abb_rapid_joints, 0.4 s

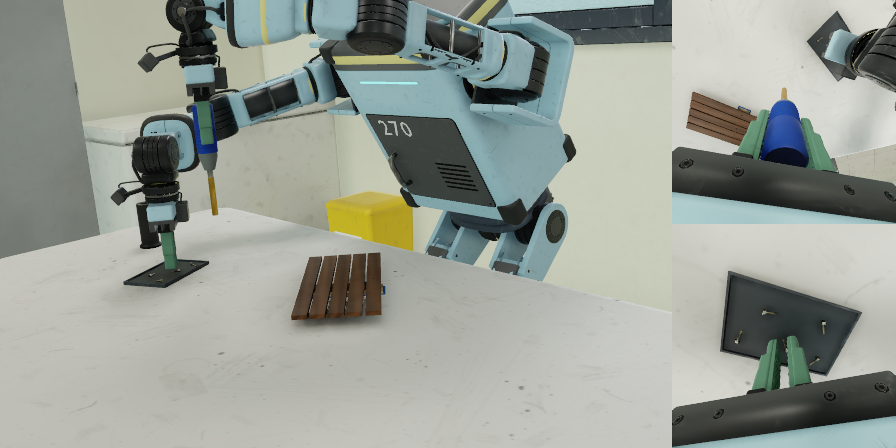R joints 108 21 -84 66 78 -87 78, 628 -150 27, 0 0 -100, -56 -83 0, 10. L joints 142 -1 -101 51 113 -95 20, 602 2 275, 0 0 -100, -50 -86 0, 36. Torso joints 357. Base. Camera 1299 1245 453, -59 -77 -24, -78 63 -8
T_ROB_R: MoveAbsJ [107.7,21.0,-83.5,65.7,78.0,-86.5,78.5], vmax, fine, tool0;
T_ROB_R: g_MoveTo 10.1;
T_ROB_L: MoveAbsJ [141.7,-0.6,-100.7,50.6,113.1,-95.2,20.1], vmax, fine, tool0;
T_ROB_L: g_MoveTo 35.9;
Set_torso [357.3];
Set_base [0.0,0.0,0.0];

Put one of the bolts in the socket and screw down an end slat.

T_ROB_R: MoveAbsJ [106.7,20.4,-83.8,64.4,77.5,-85.5,74.5], vmax, fine, tool0;
T_ROB_L: MoveAbsJ [141.8,-0.6,-100.7,50.6,113.1,-95.2,20.1], vmax, fine, tool0;
T_ROB_L: g_MoveTo 0.1;
Set_base [0.0,-0.1,0.0];
